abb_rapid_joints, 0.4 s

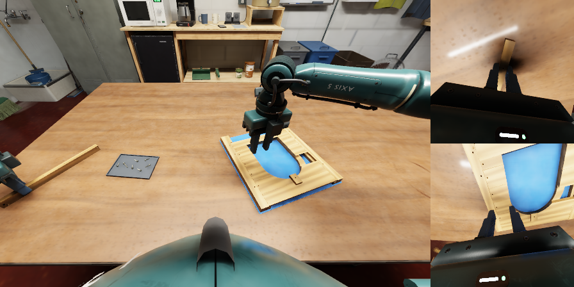R joints 97 36 -94 103 -83 90 47, 443 -131 112, -3 -1 -100, 33 -94 0, 31. L joints 62 90 -73 87 -89 79 -37, 361 574 21, 0 0 -100, 55 83 0, 16. Torso joints 275. Base. Head 0 44. Camera 111 0 447, 72 0 -69, 0 -100 0
T_ROB_R: MoveAbsJ [97.4,36.4,-93.9,103.2,-83.2,90.3,47.2], vmax, fine, tool0;
T_ROB_R: g_MoveTo 30.9;
T_ROB_L: MoveAbsJ [61.8,90.2,-72.9,87.2,-89.5,78.7,-36.6], vmax, fine, tool0;
T_ROB_L: g_MoveTo 15.8;
Set_torso [275.1];
Set_base [0.0,0.0,0.0];
Set_head [0.1,44.0];

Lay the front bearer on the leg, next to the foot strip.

T_ROB_R: MoveAbsJ [97.4,36.2,-93.4,102.2,-82.0,90.9,45.5], vmax, fine, tool0;
T_ROB_L: MoveAbsJ [62.1,90.6,-72.4,87.6,-89.4,79.6,-36.5], vmax, fine, tool0;
T_ROB_L: g_MoveTo 9.6;
